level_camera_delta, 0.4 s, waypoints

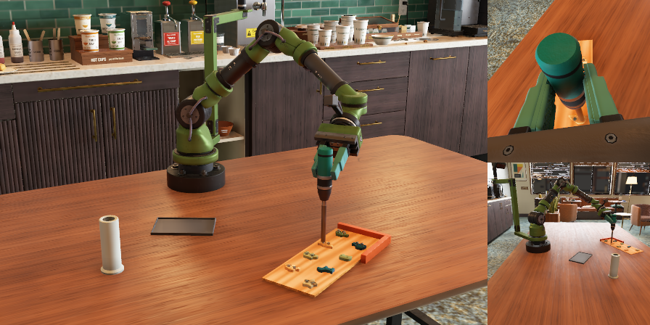R 176 424 1289, -39 52 -76, -89 1 46, 32. Camera 605, 0 30 95, 100 0 0

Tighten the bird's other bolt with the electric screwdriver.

R500505501500500500468
